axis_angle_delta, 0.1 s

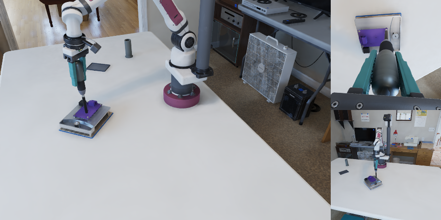R 440 51 221, 8 -9 -99, 77 64 0, 36. Camera 478 984 721, -30 -75 -59, -93 38 0

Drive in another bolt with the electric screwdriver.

position: -0.2 0.1 -1.3; rotation: 0.78 0.52 -0.34 0.1; gripper: 2.0
